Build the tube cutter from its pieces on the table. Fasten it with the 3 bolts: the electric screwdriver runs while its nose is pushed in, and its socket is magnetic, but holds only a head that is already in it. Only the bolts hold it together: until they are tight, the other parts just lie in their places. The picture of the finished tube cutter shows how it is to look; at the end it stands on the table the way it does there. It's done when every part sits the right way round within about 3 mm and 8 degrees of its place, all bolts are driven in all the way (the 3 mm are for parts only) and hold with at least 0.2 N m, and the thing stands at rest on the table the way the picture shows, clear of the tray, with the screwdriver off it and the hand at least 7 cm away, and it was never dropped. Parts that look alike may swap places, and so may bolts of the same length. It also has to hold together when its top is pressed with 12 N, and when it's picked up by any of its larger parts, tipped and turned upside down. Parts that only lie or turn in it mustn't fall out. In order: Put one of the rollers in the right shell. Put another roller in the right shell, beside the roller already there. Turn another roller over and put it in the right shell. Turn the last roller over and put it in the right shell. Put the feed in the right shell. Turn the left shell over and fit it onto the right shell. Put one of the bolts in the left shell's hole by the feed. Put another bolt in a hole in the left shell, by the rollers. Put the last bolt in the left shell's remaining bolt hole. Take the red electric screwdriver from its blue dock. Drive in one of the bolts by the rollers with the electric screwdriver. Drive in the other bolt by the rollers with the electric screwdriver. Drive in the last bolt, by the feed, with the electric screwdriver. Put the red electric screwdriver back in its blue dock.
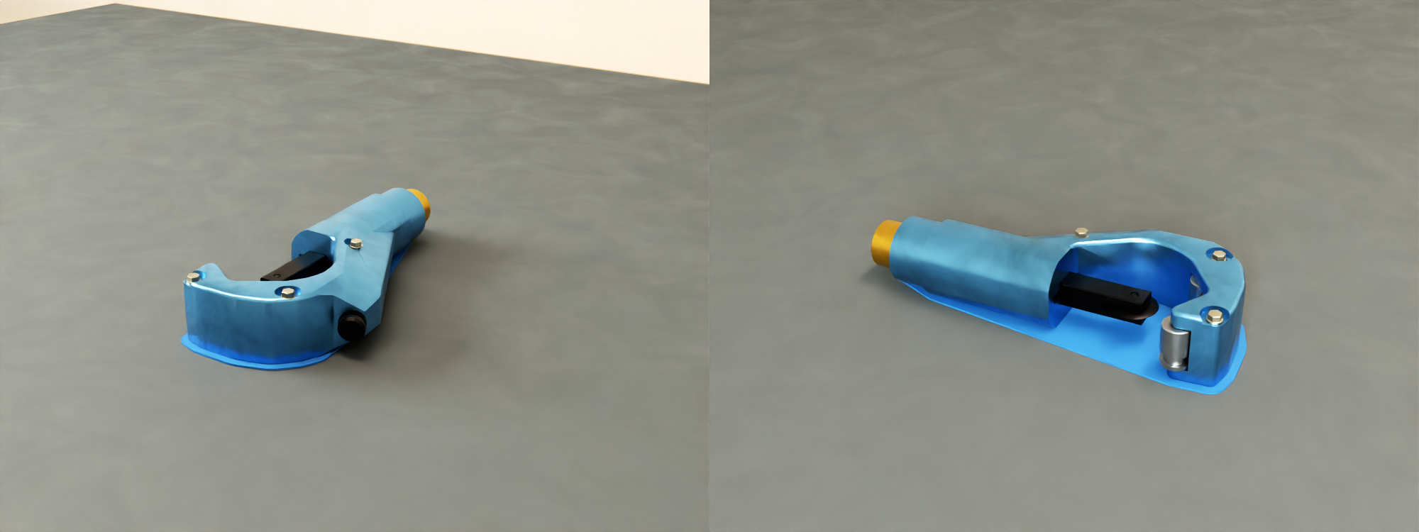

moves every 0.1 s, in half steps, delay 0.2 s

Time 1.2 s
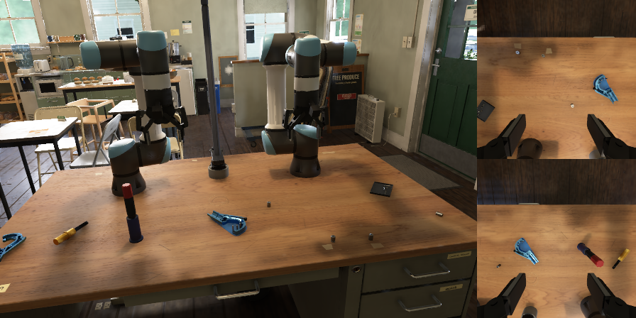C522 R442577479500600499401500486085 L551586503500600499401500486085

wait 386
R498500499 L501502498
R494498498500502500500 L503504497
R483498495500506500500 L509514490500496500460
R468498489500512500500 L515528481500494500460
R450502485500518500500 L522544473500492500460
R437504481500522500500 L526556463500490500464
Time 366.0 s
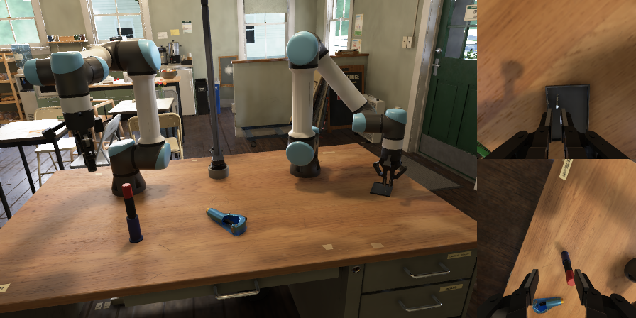C522 R390587466500600499447501585054 L649657556500600499416501554012

L500518500
L500510500
L500504500
L498502501
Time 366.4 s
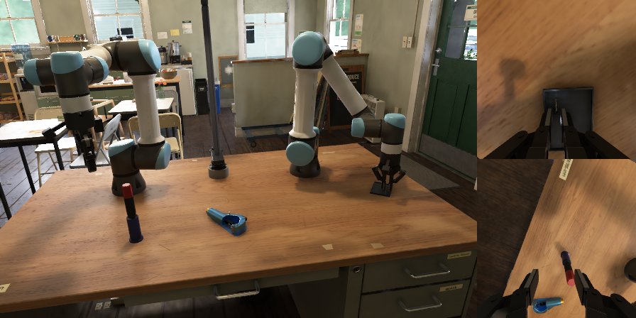C522 R390587466500600499447501585054 L648661556501600499416501554012

L497502505
L496500509
L493500511
L493500511
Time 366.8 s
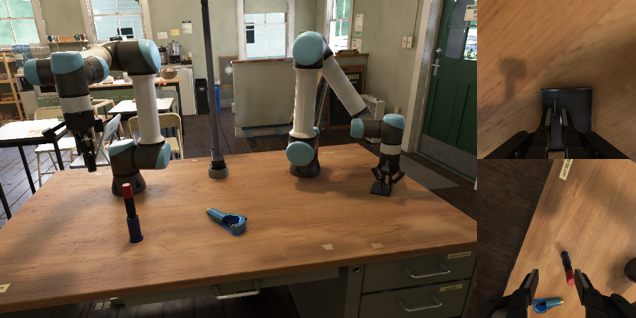C522 R390587466500600499447501585054 L648661557501600499416501554012

L493500513
L493500513
L493498513
L493492511
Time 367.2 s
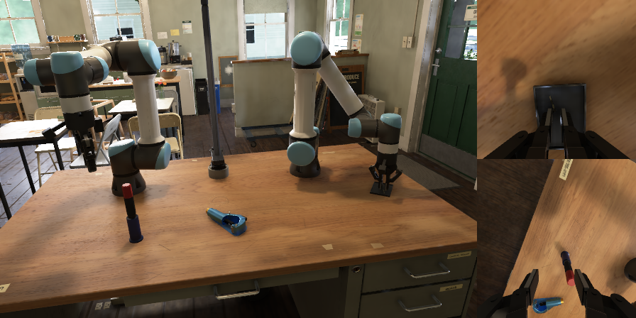C522 R390587466500600499447501585054 L646661560501600499416502554012

L494484509
L497474505
L499466502
L500468500
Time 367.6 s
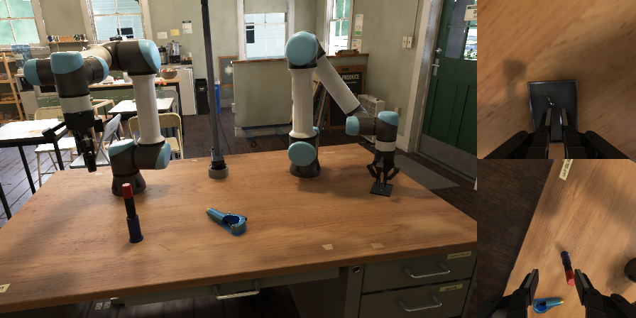C522 R390587466500600499447501585054 L645659562501600499416502554012

L500480500
L500492500
hold
hold
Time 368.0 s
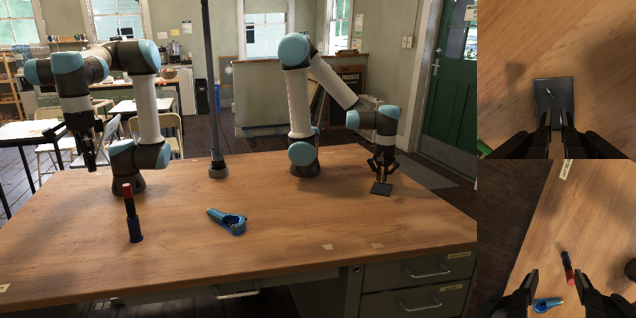C522 R390587466500600499447500585054 L645653562501600499416502554012

hold
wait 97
L500500500500498500500
L501500498500496500500
L501502496500490500500
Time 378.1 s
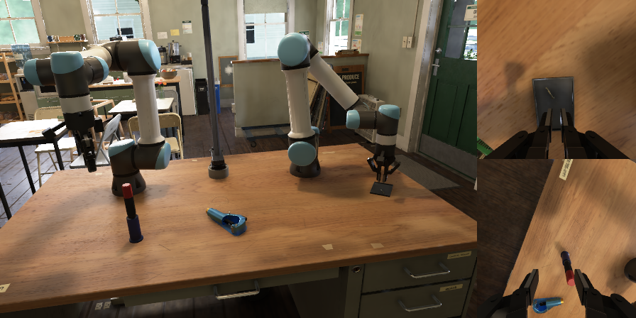C522 R390587466500600499447501585054 L645653562501600499416501554012

L499502496500484500500
L499502496500478500500
L501504496500474500500
L502504494502472501500
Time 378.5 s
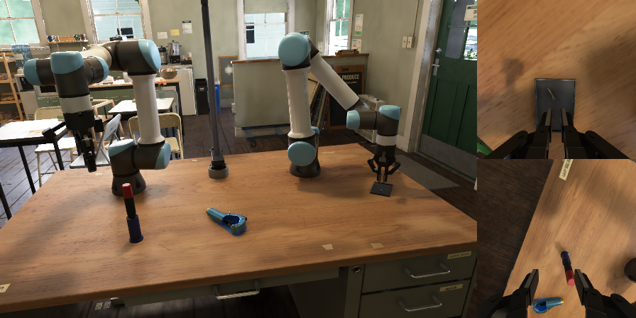C522 R390587466500600499447501585054 L645654561501600499411501546012

L500504494502472501500
L500502494500470500500
L500504494500472500500
L500504492500472500500
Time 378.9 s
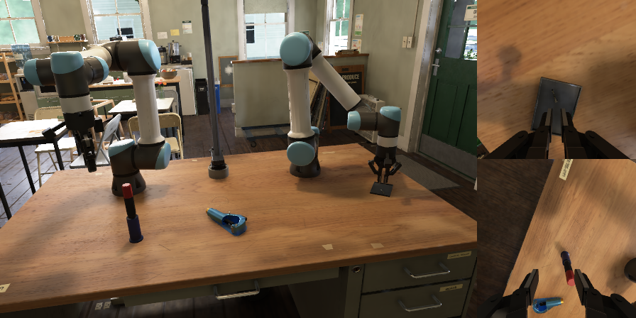C522 R390587466500600499447501585054 L645655560501600500403501526012

L500504494500474500500
L501502496500478500500
L501502496500482500500
L501500498500488500500
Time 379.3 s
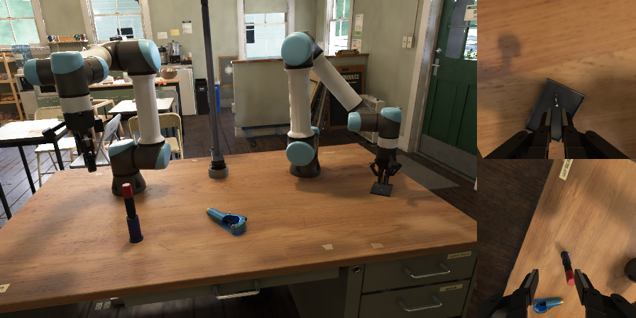C522 R390587466500600499447501585054 L645655558501600500400501505012

L501500498500494500500
hold
hold
hold
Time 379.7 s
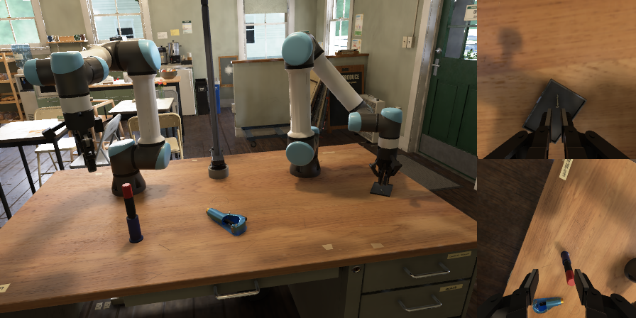C522 R390587466500600499447501585054 L645655558501600500400501497012

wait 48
L498504499
L498508499
L498516499498502499500
L498524501
L498526501
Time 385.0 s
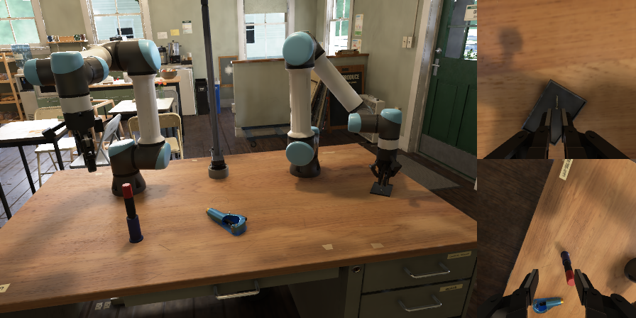C522 R390587466500600499447501585054 L645657558501600500400501498012

L500522500
L500516500
L500508500
hold
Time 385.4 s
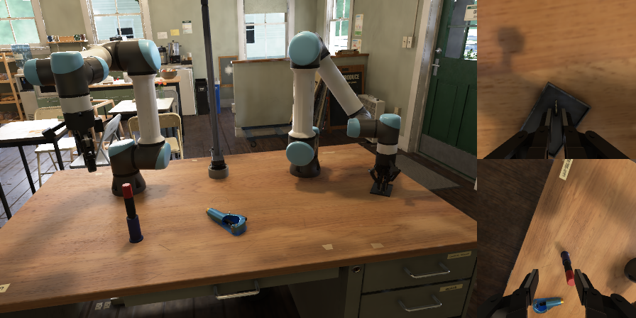C522 R390587466500600499447501585054 L644662558501600500400501499012

L500500500500500500488
hold
hold
hold
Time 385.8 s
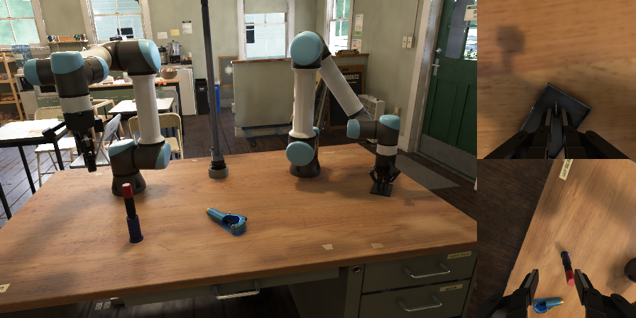C522 R390587466500600499447501585054 L644662558501600500400501498007

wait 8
L500496500
L498490499
L494480498
L484472492500496500500
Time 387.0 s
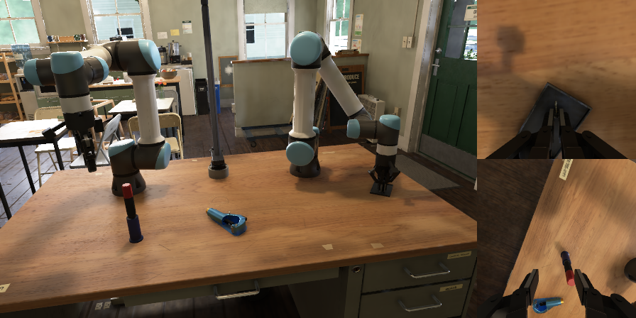C522 R390587466500600499447501585054 L644662558501600500400501498006

L467468483500490500500
L451468475500484500500
L436472467500480500500
L425478462499478502500
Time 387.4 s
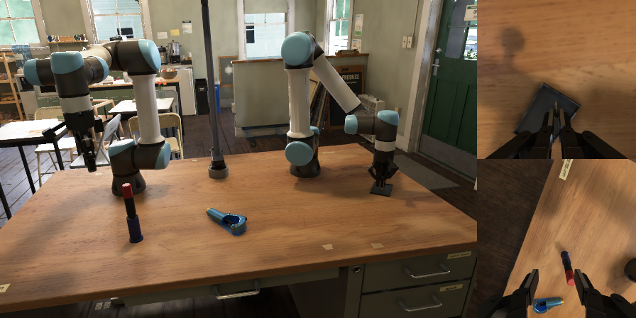C522 R390587466500600499447500585054 L640657556501600499400501495006

L420484458499476502500
L418486458499474502500
L416488457499474502500
L416492457498474501500
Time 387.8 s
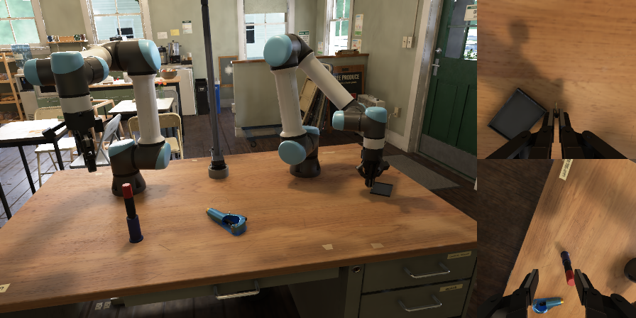C522 R390587466500600500447500585054 L624651547502600500402502478006

L416494457498474501500
L416496457499474502500
L416498457499474504500
L417500455497474503500
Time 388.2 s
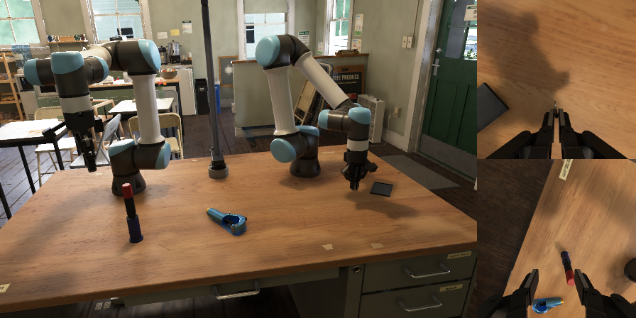C522 R390587466500600500447500585054 L606649538502600499409502459006

L418504458498476501500
L416506457499476502500
L416506457499474502500
L416508457499474502500
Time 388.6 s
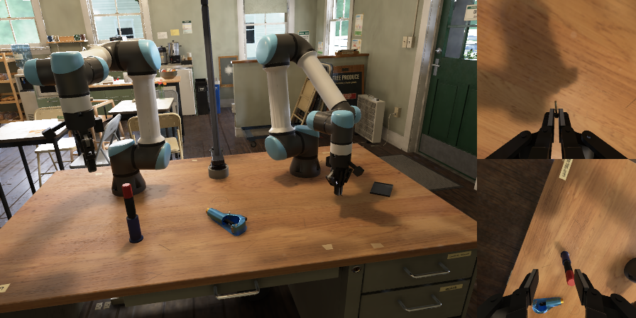C522 R390587466500600500447500585054 L587649528502600499419501442006

L415512455498474501500
L417514455497474503500
L419516456497474503500
L419518456499474502500
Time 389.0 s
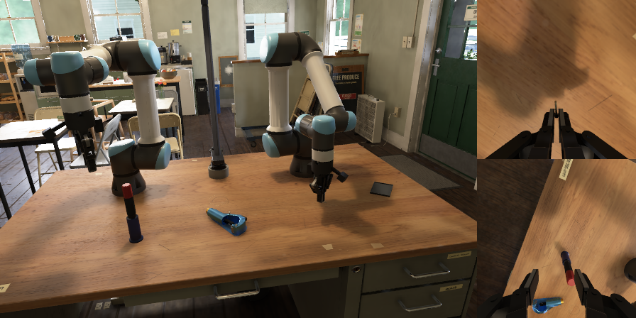C522 R390587466500600499447500585054 L568651518502600500432501427006

L419522456499474502500
L420524458498476501500
L423528461498478501500
L438528467499482502500
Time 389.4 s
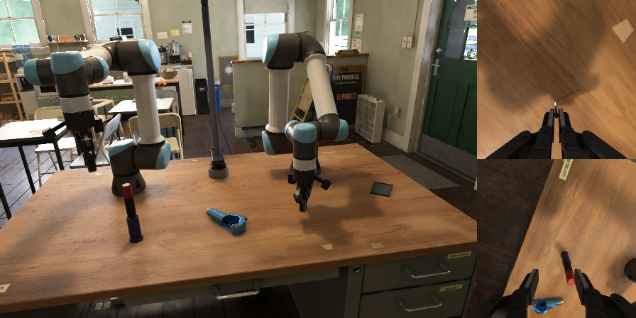C522 R390587466500600499447500585054 L550655509501600500448500415006

L455526476499486502500
L471522484498490501500
L487516493
L497510497
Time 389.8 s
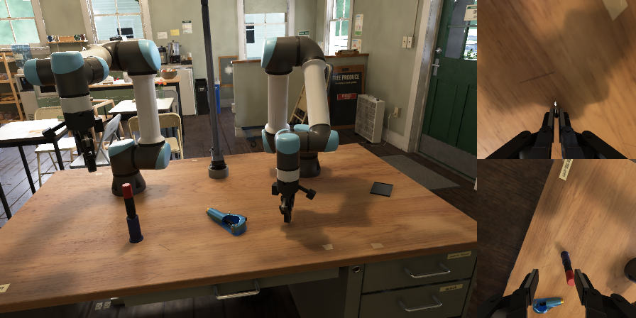C522 R390587466500600499447500585054 L536661502501600500461500408006

L501504498499500502500
L500504500
L500502500
hold
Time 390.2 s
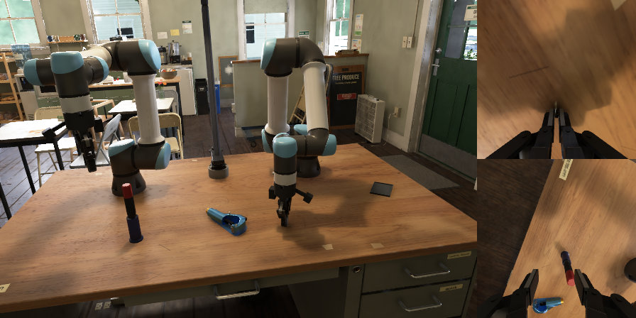C522 R390587466500600499447501585054 L534663501500600499463499407006

hold
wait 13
L500500500500500500514
L500500500500500500505
hold
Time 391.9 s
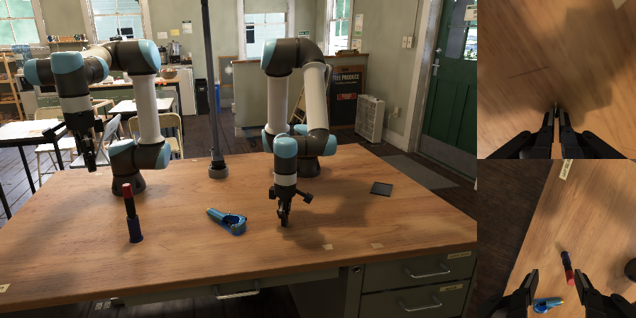C522 R390587466500600499447501585054 L534663501500600499463499407006

hold
hold
hold
L500498500
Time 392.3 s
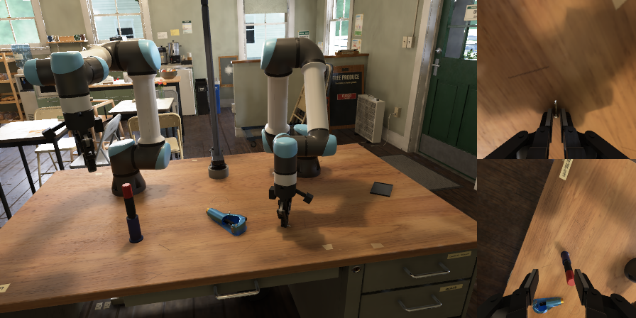C522 R390587466500600499447501585054 L534663501500600499463499407011

L500492500
L500486500500502500500
L500486500501508498500
L500488500501516496500
L498492499501524496500
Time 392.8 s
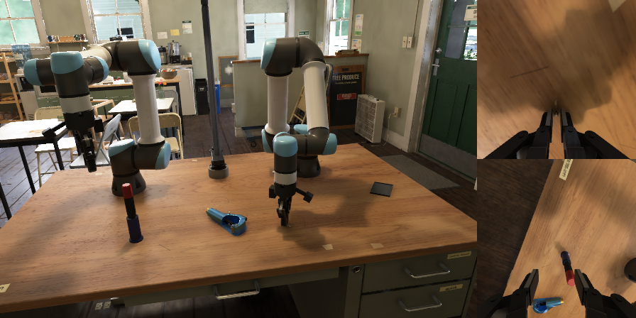C522 R390587466500600499447501585054 L534662501500600499462499407011

L498496501503530495500
L499498502503534495500
L500498500502536494500
L498498499502536494500
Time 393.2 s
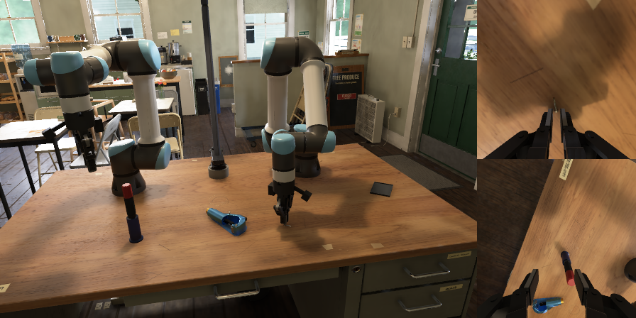C522 R390587466500600499447501585054 L534660501503600500447502415011

L498500499502536494500
L500500500504536493500
L499500502504536493500
L499498502504536493500
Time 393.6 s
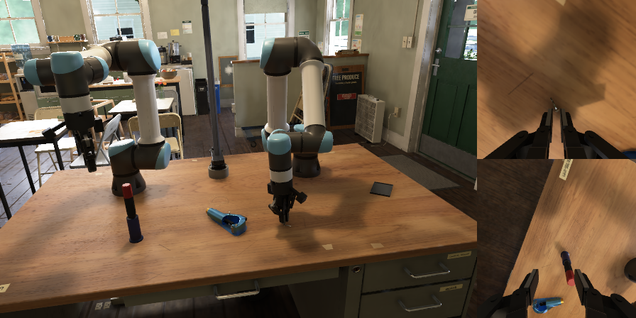C522 R390587466500600499447501585054 L534659501508600500426505433011

L499498502504536493500
L498500499506536493500
L498500499506534493500
L500500500504534493500
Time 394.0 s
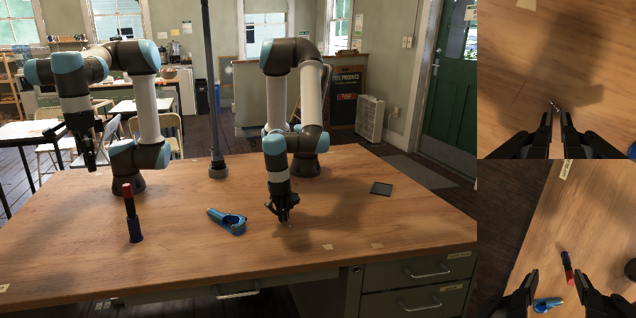C522 R390587466500600499447501585054 L534659501513599500411512457011

L500498500504534493500
L498500501506534493500
L498500501508536494500
L500500500508536494500
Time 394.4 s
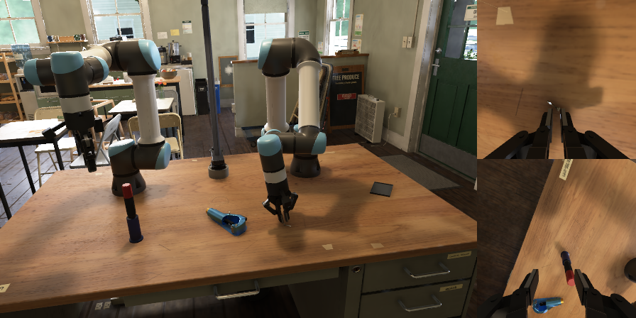C522 R390587466500600499447501585054 L534659501519598500403518482011

L500498500506534491500
L499498502506534491500
L498498501508534492500
L498498499508536492500
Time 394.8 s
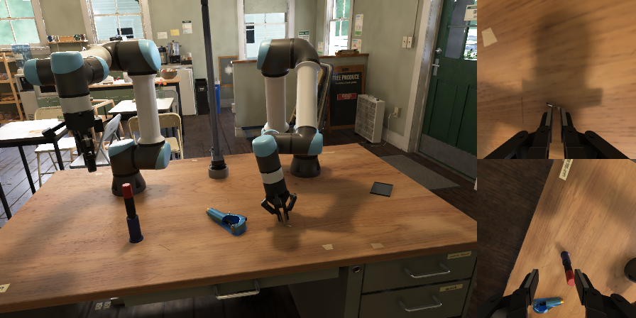C522 R390587466500600499447501585054 L534659501524597499403524510011

L500500500508534492500
L500500500509534490500
L498498499511534490500
L498498499511534490500
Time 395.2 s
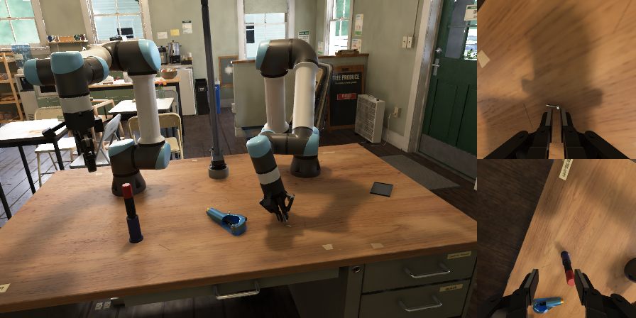C522 R390587466500600499447501585054 L533659501530596498411528536011

L499500502509532490500
L499500502509532490500
L498498501511534490500
L500498500511534488500
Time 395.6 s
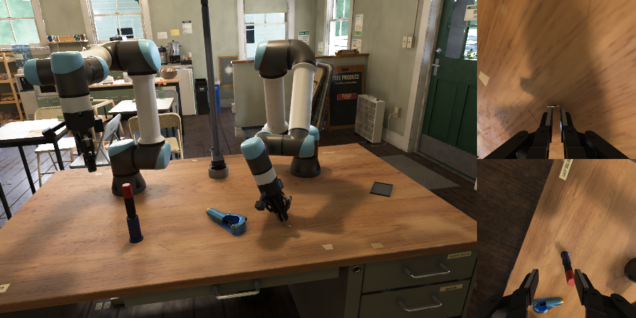C522 R390587466500600499447501585054 L533658501536593497426531560011

L500500500511534488500
L498500501511532488500
L498498501512532487500
L498498499512530487500
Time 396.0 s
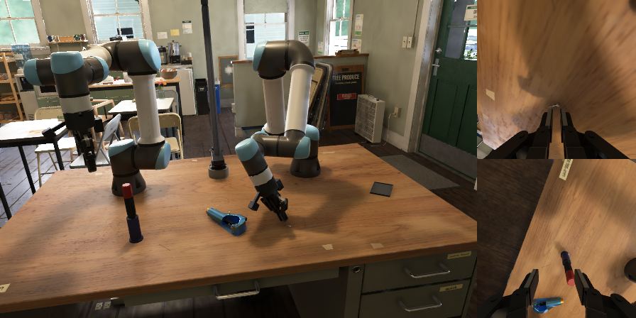C522 R390587466500600499447501585054 L533658501542590494447530580011

L500498500512530487500
L498498501512530485500
L498498501512530485500
L498498499512530485500
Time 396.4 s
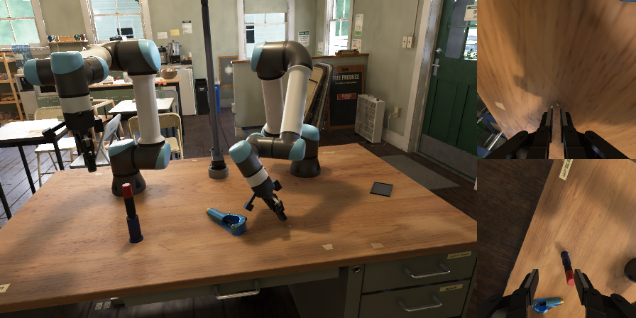C522 R390587466500600499447501585054 L532658502550586492471526592011

L498498499512530485500
L498498499511528482500
L498498501511528482500
L498498501509526480500
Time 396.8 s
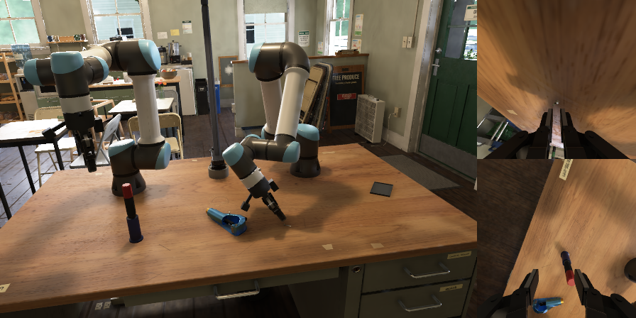C522 R390587466500600499447501585054 L532657502557581487496518598011

L498498501509526480500
L496498501508526477500
L496496501504524476500
L498498501502520478500
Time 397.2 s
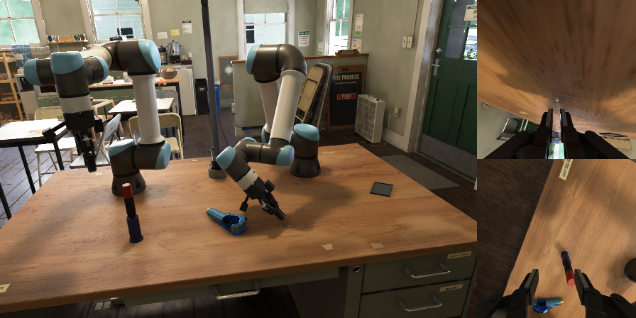C522 R390587466500600499447501585054 L531657502565573481518509598011

L498498499501516482500
L498498499499512487500
L498498499498506491500
L500500500499502496500
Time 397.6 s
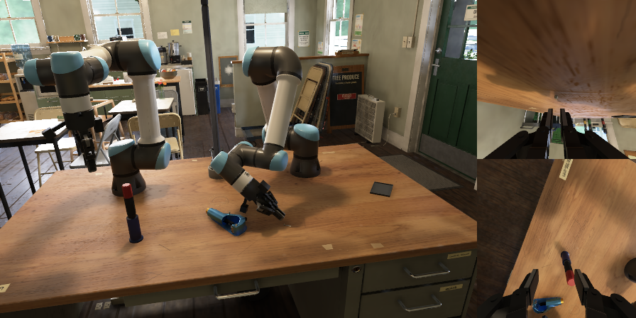C522 R390587466500600499447500585054 L531656502573563472534502594011

hold
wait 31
L500502500
L502506499500498500500
L505510497
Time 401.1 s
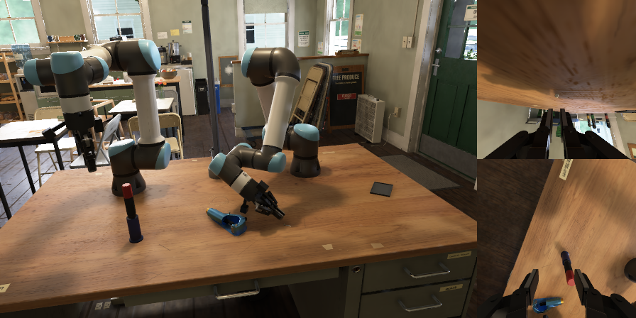C522 R390587466500600499447501585054 L530656502574560470537501593011

L509518496500496500500
L512524495500494500500
L512522495500494500500
L509516498
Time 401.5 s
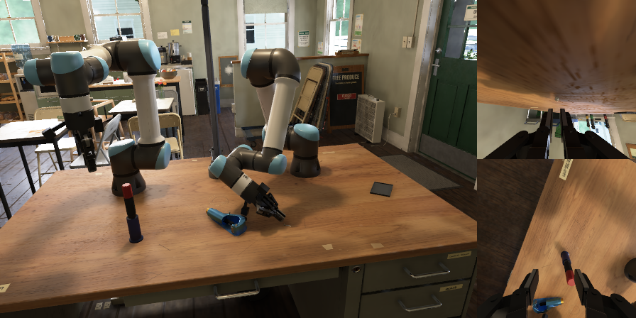C522 R390587466500600499447501585054 L532659502575560471535501594011

L504508499
L502504499
hold
hold
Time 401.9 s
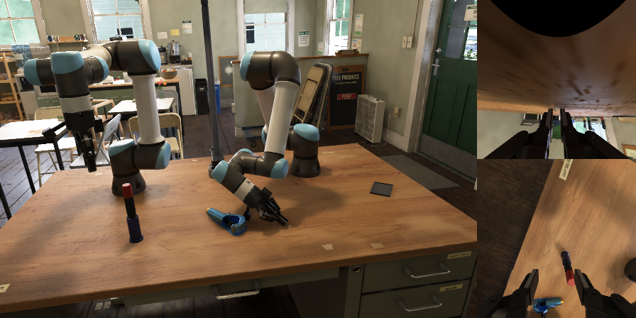C522 R390587466500600499447501585054 L534662501576560473533501594011

hold
L500500500500500500489
hold
hold
hold
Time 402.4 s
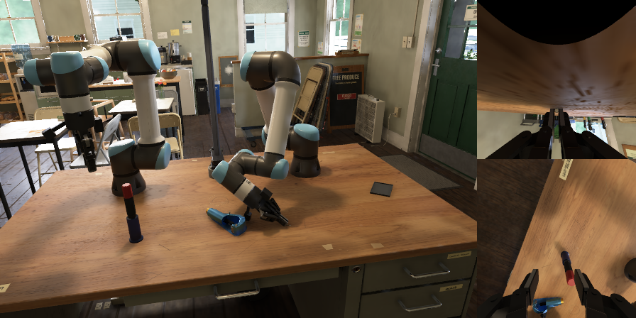C522 R390587466500600499447501585054 L534662501576560473533501594005

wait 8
L499496502
L499492502
L498482499499500502500
L494474498500498506500
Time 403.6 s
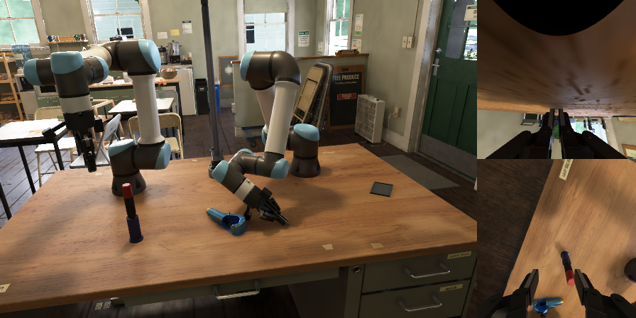C522 R390587466500600499447501585054 L534662501576560473533501594006

L490472499503496513500
L485476500505496520500
L480478499505494526500
L477482500504492530500
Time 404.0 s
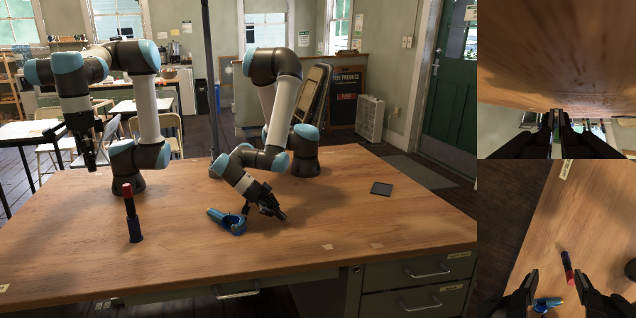C522 R390587466500600500447501585054 L532657501572565475531503595006

L477484500505492535500
L475486500505492535500
L475488500506492533500
L475488500505494535500
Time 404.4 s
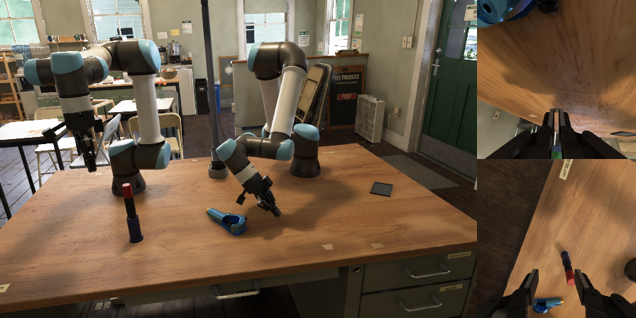C522 R390587466500600499447501585054 L527653501556580480525506597006

L476488498505494535500
L475488500505492535500
L475490500505492535500
L473492499505492535500
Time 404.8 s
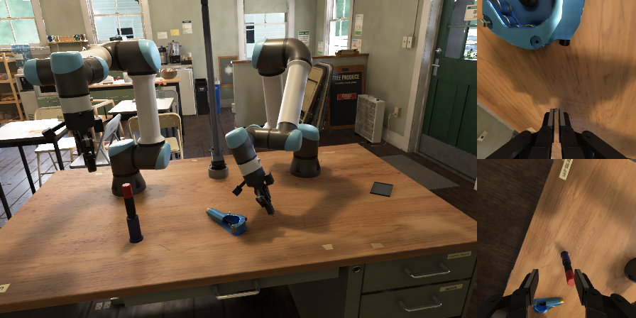C522 R390587466500600499447501585054 L521650501535593486519508598006

L474490497505492535500
L475492500506494533500
L475492500505494535500
L476492498505492535500
